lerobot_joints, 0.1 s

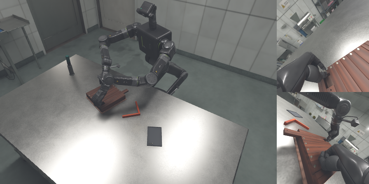R joints 82 24 -88 92 46 -32 35, 572 75 36, 22 28 -93, 60 72 36, 0, tips 34 68 98, 21 43 63, 5 40 64, -10 38 59, -22 37 55. L joints 74 23 -47 61 35 -73 30, 720 222 57, 0 0 -100, -100 -9 0, 0, tips 14 -37 125, 17 -53 125, 7 -45 70, -10 -41 62, -22 -41 56. Torso joints 189. Base. Camera 1042 1152 1059, -43 -59 -68, -81 59 1
{"right_j1.pos": 81.8, "right_j2.pos": 23.8, "right_j3.pos": -88.4, "right_j4.pos": 91.5, "right_j5.pos": 45.7, "right_j6.pos": -31.8, "right_j7.pos": 35.3, "right_grip.pos": 0, "right_thumb_x.pos": 34.0, "right_thumb_y.pos": 67.7, "right_thumb_z.pos": 98.4, "right_index_x.pos": 20.7, "right_index_y.pos": 42.5, "right_index_z.pos": 63.3, "right_middle_x.pos": 5.0, "right_middle_y.pos": 40.1, "right_middle_z.pos": 64.2, "right_ring_x.pos": -10.1, "right_ring_y.pos": 37.8, "right_ring_z.pos": 58.8, "right_little_x.pos": -21.9, "right_little_y.pos": 37.5, "right_little_z.pos": 54.6, "left_j1.pos": 74.2, "left_j2.pos": 22.6, "left_j3.pos": -46.8, "left_j4.pos": 61.2, "left_j5.pos": 34.7, "left_j6.pos": -72.8, "left_j7.pos": 30.5, "left_grip.pos": 0, "left_thumb_x.pos": 14.2, "left_thumb_y.pos": -37.3, "left_thumb_z.pos": 124.6, "left_index_x.pos": 16.9, "left_index_y.pos": -53.3, "left_index_z.pos": 125.4, "left_middle_x.pos": 6.7, "left_middle_y.pos": -44.9, "left_middle_z.pos": 69.7, "left_ring_x.pos": -10.2, "left_ring_y.pos": -41.4, "left_ring_z.pos": 62.4, "left_little_x.pos": -21.5, "left_little_y.pos": -40.9, "left_little_z.pos": 56.1, "t1.pos": 189.5, "forward.pos": 0.0, "left.pos": 0.0, "turn_left.pos": 0.0}

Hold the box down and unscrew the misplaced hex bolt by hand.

{"right_j1.pos": 80.4, "right_j2.pos": 23.5, "right_j3.pos": -88.8, "right_j4.pos": 90.8, "right_j5.pos": 43.5, "right_j6.pos": -31.9, "right_j7.pos": 35.6, "right_grip.pos": 0, "right_thumb_x.pos": 31.9, "right_thumb_y.pos": 56.7, "right_thumb_z.pos": 108.0, "right_index_x.pos": 20.8, "right_index_y.pos": 41.9, "right_index_z.pos": 63.8, "right_middle_x.pos": 5.0, "right_middle_y.pos": 40.1, "right_middle_z.pos": 64.0, "right_ring_x.pos": -10.2, "right_ring_y.pos": 37.8, "right_ring_z.pos": 59.3, "right_little_x.pos": -21.6, "right_little_y.pos": 37.4, "right_little_z.pos": 54.5, "left_j1.pos": 74.5, "left_j2.pos": 22.6, "left_j3.pos": -46.7, "left_j4.pos": 61.0, "left_j5.pos": 34.8, "left_j6.pos": -72.9, "left_j7.pos": 30.4, "left_grip.pos": 0, "left_thumb_x.pos": 16.9, "left_thumb_y.pos": -41.0, "left_thumb_z.pos": 123.2, "left_index_x.pos": 17.0, "left_index_y.pos": -50.0, "left_index_z.pos": 123.9, "left_middle_x.pos": 6.7, "left_middle_y.pos": -44.9, "left_middle_z.pos": 68.9, "left_ring_x.pos": -10.3, "left_ring_y.pos": -41.4, "left_ring_z.pos": 62.5, "left_little_x.pos": -21.2, "left_little_y.pos": -40.9, "left_little_z.pos": 55.6, "t1.pos": 188.8, "forward.pos": 0.0, "left.pos": 0.0, "turn_left.pos": 0.0}
